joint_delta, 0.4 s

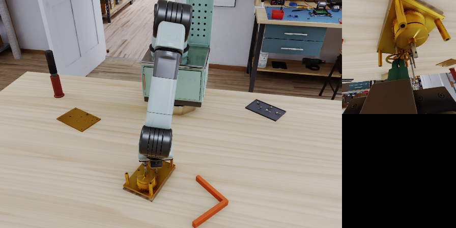R joints -14 69 -10 69 4 80 -11, 462 18 90, -59 -17 -79, 27 -96 0, 3. Camera 1126 196 719, -81 -16 -56, -19 98 0

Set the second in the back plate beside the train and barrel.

R500504501498500498501497
